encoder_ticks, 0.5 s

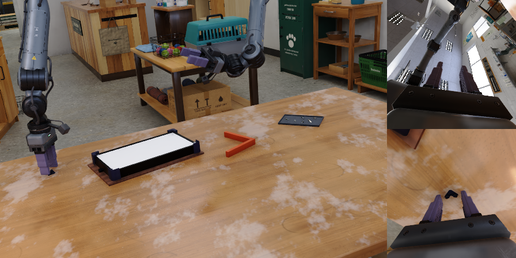R joints -3 52 -71 41 -11 10 -156, 74 -597 23, 0 0 -100, 80 -61 0, 46. L joints -7 13 -51 59 -61 56 -16, 117 -85 292, 8 -93 36, 92 -6 -38, 42. Torso joints 727. Base. Camera 1448 -786 583, -83 43 -35, 49 87 -10
2012,2640,1236,2519,1918,2159,270,46,1970,2201,1467,2717,1358,2688,1863,42,727,0,0,2048

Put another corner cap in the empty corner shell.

2026,2602,1227,2455,1918,2183,261,46,1971,2201,1467,2717,1358,2688,1862,42,727,0,0,2048
